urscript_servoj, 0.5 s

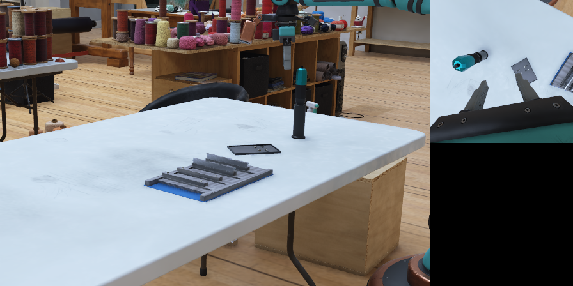R joints 3 1 92 -1 89 -34, 660 -38 259, -7 -1 -100, -51 86 3, 60. Base. Camera -409 1958 572, 54 -80 -25, -83 -56 2
servoj([0.0603, 0.0252, 1.6065, -0.0088, 1.5610, -0.5921])
rq_move(116)
set_base([0.000, 0.000, 0.0000])

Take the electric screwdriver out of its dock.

servoj([0.2200, 0.0204, 1.5770, -0.0015, 1.5440, -1.1094])
rq_move(109)
set_base([0.000, 0.000, -0.0002])
